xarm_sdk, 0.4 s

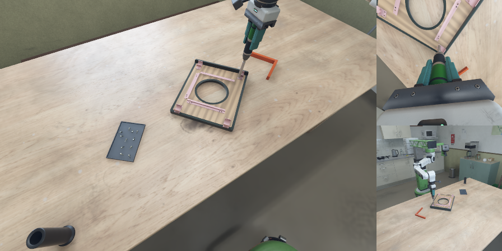R 860 -319 189, 0 0 -100, 99 -16 0, 31. Base. Head -31 59. Camera 500 160 548, 44 -27 -86, -52 -85 0
arm.set_servo_cartesian([860.1, -319.0, 189.2, 180.0, -0.2, 80.9])
arm.set_gripper_position(278)
base.move(0.0, 0.0, 0.0)
head.move(-31.3, 59.2)

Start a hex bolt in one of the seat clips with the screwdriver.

arm.set_servo_cartesian([859.2, -318.7, 188.3, 180.0, -0.2, 80.9])
arm.set_gripper_position(4)
base.move(0.0, 0.1, 0.0)
